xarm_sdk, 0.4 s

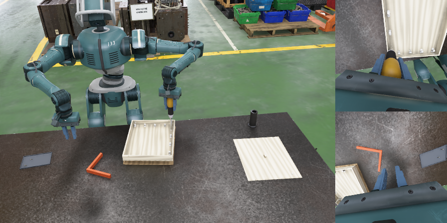R 592 -124 205, 0 -1 -100, -3 -100 1, 24. L 369 358 178, 1 -1 -100, -42 -91 1, 36. Base. Camera 1708 281 1035, -84 4 -55, 7 100 -4
right.set_servo_cartesian([592.1, -124.0, 205.3, 179.4, 0.1, -1.7])
right.set_gripper_position(182)
left.set_servo_cartesian([368.7, 358.2, 178.5, 179.6, -1.0, -24.8])
left.set_gripper_position(277)
base.move(0.0, 0.0, 0.0)

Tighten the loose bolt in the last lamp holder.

right.set_servo_cartesian([592.0, -124.2, 205.4, 179.4, 0.1, -1.7])
left.set_servo_cartesian([368.7, 358.2, 176.5, 179.6, -1.0, -24.8])
left.set_gripper_position(1)
base.move(0.0, 0.1, 0.0)
